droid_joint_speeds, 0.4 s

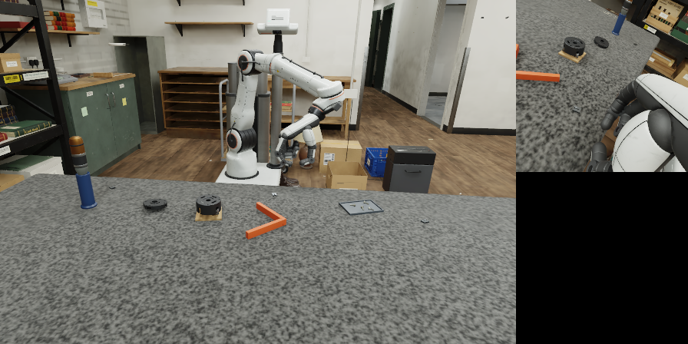R joints -53 5 103 -71 108 107, 459 262 76, 25 5 -97, 21 -98 0, 11, tips 24 43 155, 25 90 157, 9 62 105, -14 57 94, -30 55 84. Torso joints 233. Base. Camera 1567 256 487, -92 -11 -36, -12 99 1

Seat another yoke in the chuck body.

[0.01, 0.05, 0.11, 0.08, -0.18, 0.18, 0.92, 0.000, 0.000, 0.000, 0.000, 0.000, 0.000, 0.000, 0.000, 0.000, 0.000, 0.000, 0.000, 0.000, 0.000, 0.000, 0.000, 0.000, 0.000, 0.000]
